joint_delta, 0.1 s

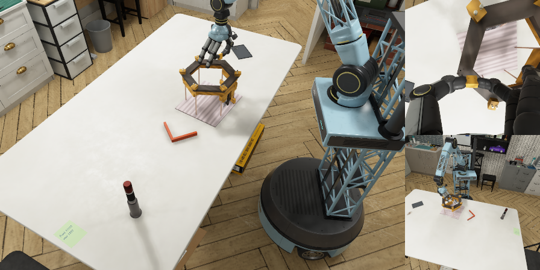R joints 36 31 6 103 1 50 -77, 612 -314 229, -2 9 -100, 69 72 5, 17, tips 0 -22 157, 30 111 168, 0 17 159, -30 111 168. Torso joints 505. Base. Camera 569 1095 1154, 6 -68 -73, -100 -10 0

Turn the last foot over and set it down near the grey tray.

R505524493439535610550496t500501500i500500500m500498499r500501499 B500500500
